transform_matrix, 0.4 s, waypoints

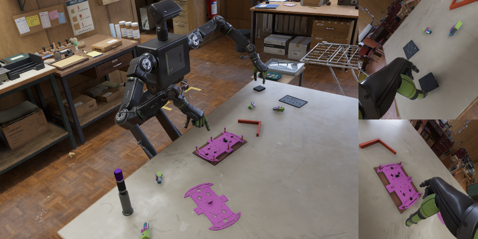R 443 -270 912, 0 0 -100, 94 34 0, 72, tips 15 -12 123, 15 105 124, 6 44 74, -10 40 66, -22 39 60. L 382 526 830, 1 -1 -100, -96 29 -1, 38, tips 15 -11 125, 15 -84 127, 6 -44 73, -10 -40 65, -21 -39 59. Base. Camera 1262 -1291 1759, -58 63 -52, 77 63 -9
right matrix: -0.338 0.941 -0.001 0.443 0.941 0.338 0.001 -0.270 0.001 -0.001 -1.000 0.912; gripper: 0.072; thumb: 0.015 -0.012 0.123; index: 0.015 0.105 0.124; middle: 0.006 0.044 0.074; ring: -0.010 0.040 0.066; little: -0.022 0.039 0.060
left matrix: -0.290 -0.957 0.007 0.382 -0.957 0.290 -0.013 0.526 0.010 -0.010 -1.000 0.830; gripper: 0.038; thumb: 0.015 -0.011 0.125; index: 0.015 -0.084 0.127; middle: 0.006 -0.044 0.073; ring: -0.010 -0.040 0.065; little: -0.021 -0.039 0.059
base: 0.000 0.000 0.000

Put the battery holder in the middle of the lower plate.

right matrix: -0.338 0.941 -0.002 0.443 0.941 0.338 0.002 -0.271 0.003 -0.001 -1.000 0.912; index: 0.016 0.106 0.124; middle: 0.006 0.044 0.075; little: -0.021 0.039 0.060
left matrix: -0.293 -0.956 0.011 0.377 -0.956 0.293 -0.004 0.523 0.000 -0.012 -1.000 0.776; gripper: 0.052; thumb: 0.015 -0.001 0.124; index: 0.015 -0.092 0.125; middle: 0.006 -0.043 0.074; ring: -0.010 -0.040 0.067; little: -0.021 -0.039 0.060
